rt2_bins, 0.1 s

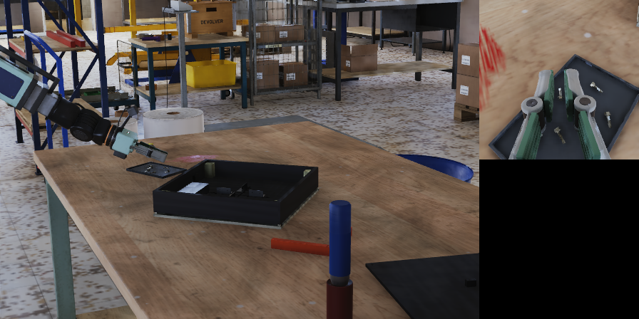R 640 -157 41, 84 -36 -41, -40 -92 -1, 10. Base. Camera 25 -2271 583, 36 90 -25, 92 -38 -2

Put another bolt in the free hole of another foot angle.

0 128 128 127 128 128 128 228 128 128 128
